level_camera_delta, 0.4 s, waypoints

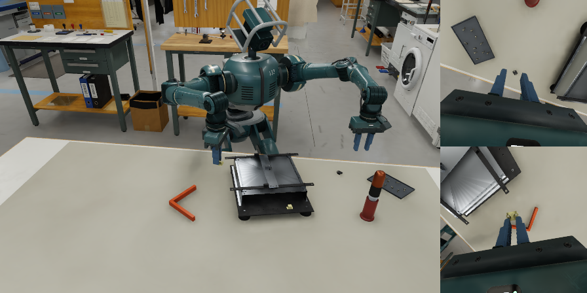R -20 606 887, -1 100 0, -31 0 -95, 12. L 521 641 1007, 0 100 0, -100 0 -3, 30. Base. Camera 822, -1 53 85, 100 2 0

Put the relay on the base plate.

R499500500500500500497 L499499500500500500500 B512525518
